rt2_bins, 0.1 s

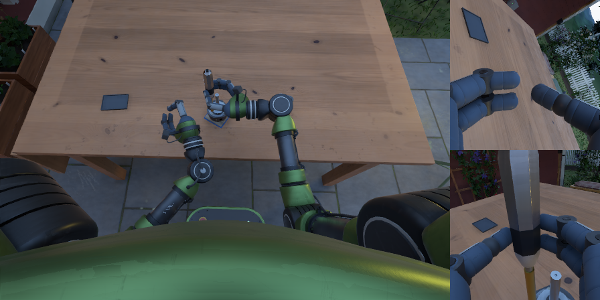R 536 64 225, 62 78 -10, 79 -62 1, 22, tips 0 -19 143, 12 20 146, -12 20 145. L 462 206 203, 72 66 -20, 54 -36 76, 11, tips 0 15 130, 12 -13 130, -12 -13 130. Base. Camera 88 2 825, 36 1 -93, 3 -100 0

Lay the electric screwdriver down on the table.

0 129 126 129 126 133 128 240 128 128 128 128 128 128 128 128 128 128 128 128 128 128 128 233 128 128 128 128 128 128 128 128 128 128 128 128
